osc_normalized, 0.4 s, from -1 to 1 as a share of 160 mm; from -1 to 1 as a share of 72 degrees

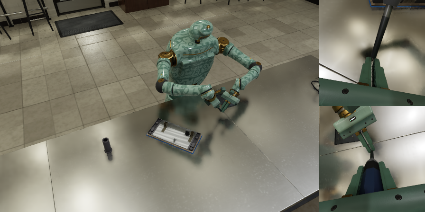R 607 -113 168, -15 55 -82, 99 6 -14, 30. L 584 -27 58, 18 -67 -72, -96 -27 1, 5. Base. Camera 1472 -873 1192, -67 29 -68, 41 91 -2

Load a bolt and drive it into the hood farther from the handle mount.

[0.004, -0.006, 0.007, 0.000, 0.000, 0.000, 1.00, -0.001, 0.007, 0.007, 0.000, 0.000, 0.000, 0.72, 0.000, 0.000, 0.000]
